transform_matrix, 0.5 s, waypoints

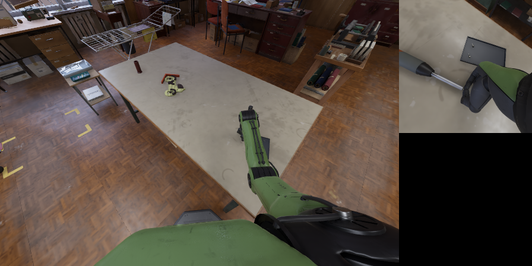R 579 -299 771, 45 28 -85, -49 -72 -50, 0, tips 18 41 106, 19 53 107, 7 45 64, -10 43 57. Base. Head -5 54. Camera 123 -7 1448, 59 -5 -81, -9 -100 0
matrix: 0.747 -0.488 0.451 0.579 -0.638 -0.716 0.282 -0.299 0.185 -0.499 -0.847 0.771; gripper: 0.000; thumb: 0.018 0.041 0.106; index: 0.019 0.053 0.107; middle: 0.007 0.045 0.064; ring: -0.010 0.043 0.057
base: 0.000 0.000 0.000
head: -0.086 0.941

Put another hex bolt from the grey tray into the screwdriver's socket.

matrix: 0.747 -0.488 0.451 0.582 -0.638 -0.716 0.282 -0.302 0.186 -0.499 -0.847 0.772; thumb: 0.018 0.043 0.105; index: 0.020 0.050 0.105; middle: 0.007 0.045 0.063
